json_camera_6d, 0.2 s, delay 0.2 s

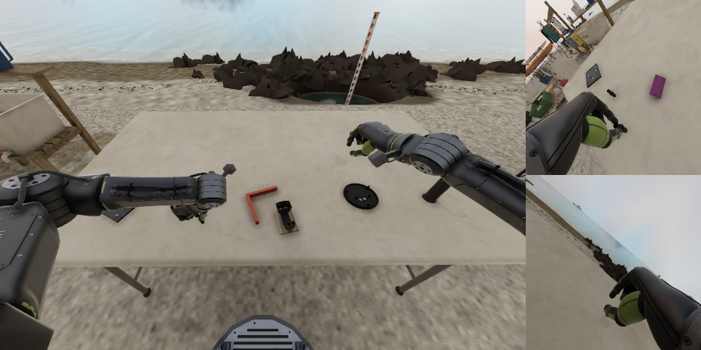R 272 -83 566, -13 27 95, -22 -95 24, 5, tips 15 33 124, 16 62 125, 6 44 74, -10 41 66, -21 39 59. L -204 131 596, 0 70 71, 91 30 -29, 0, tips 15 -36 125, 16 -59 126, 6 -44 70, -10 -41 62, -22 -40 56. Base. Head 0 45. Camera 586, 0 -71 -71
{"right": {"position": [0.272, -0.083, 0.566], "rotation": [-0.968, 0.178, -0.177, -0.218, -0.946, 0.239], "gripper": 0.005, "thumb": [0.015, 0.033, 0.124], "index": [0.016, 0.062, 0.125], "middle": [0.006, 0.044, 0.074], "ring": [-0.010, 0.041, 0.066], "little": [-0.021, 0.039, 0.059]}, "left": {"position": [-0.204, 0.131, 0.596], "rotation": [0.421, -0.643, 0.640, 0.907, 0.302, -0.293], "gripper": 0.000, "thumb": [0.015, -0.036, 0.125], "index": [0.016, -0.059, 0.126], "middle": [0.006, -0.044, 0.070], "ring": [-0.010, -0.041, 0.062], "little": [-0.022, -0.040, 0.056]}, "base": [0.000, 0.000, 0.000], "head": [0.001, 0.786]}

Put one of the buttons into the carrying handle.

{"right": {"position": [0.272, -0.082, 0.566], "rotation": [-0.968, 0.178, -0.177, -0.218, -0.946, 0.240], "gripper": 0.005, "thumb": [0.015, 0.032, 0.124], "index": [0.015, 0.062, 0.125], "middle": [0.006, 0.044, 0.074], "ring": [-0.010, 0.040, 0.065], "little": [-0.021, 0.039, 0.060]}, "left": {"position": [-0.205, 0.120, 0.585], "rotation": [0.421, -0.641, 0.642, 0.907, 0.301, -0.294], "gripper": 0.000, "thumb": [0.015, -0.041, 0.124], "index": [0.017, -0.054, 0.125], "middle": [0.006, -0.044, 0.070], "ring": [-0.010, -0.041, 0.062], "little": [-0.022, -0.040, 0.055]}, "base": [0.000, 0.000, 0.000], "head": [0.001, 0.786]}
